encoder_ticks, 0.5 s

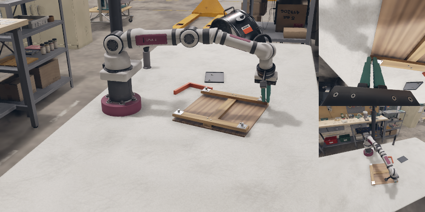R joints -4 79 27 -2 84 -109, 589 133 807, 5 37 -93, -99 13 0, 6. Camera 624 -1317 1419, -30 86 -41, 95 31 -4
1998,2942,2360,2027,3000,808,6

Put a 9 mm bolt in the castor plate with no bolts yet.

1998,2942,2360,2027,3000,808,21
